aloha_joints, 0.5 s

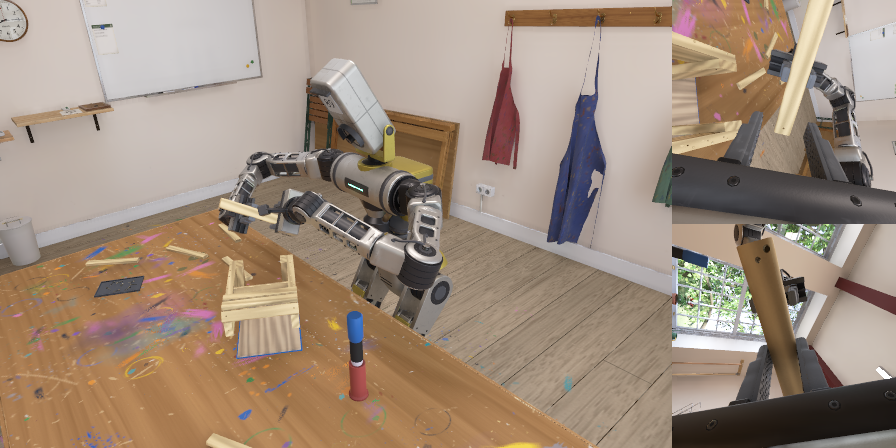R joints 80 64 -99 108 30 57 -69, 404 -101 329, 0 93 38, -53 -32 79, 27. L joints 84 49 -68 118 -59 47 -148, 376 -4 341, 0 -91 -42, -51 -36 78, 46. Torso joints 367. Base. Camera 879 1106 868, -48 -77 -42, -83 55 -6
[1.458, 0.850, -1.191, 2.061, -1.036, 0.815, -2.586, 0.42, 1.399, 1.110, -1.726, 1.885, 0.529, 0.992, -1.204, 0.24, 0.367, 0.000, 0.000, 0.000]

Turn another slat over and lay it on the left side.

[1.458, 0.850, -1.191, 2.062, -1.036, 0.815, -2.585, 0.42, 1.324, 1.073, -1.722, 1.869, 0.562, 1.035, -1.264, 0.00, 0.367, 0.000, 0.000, 0.000]
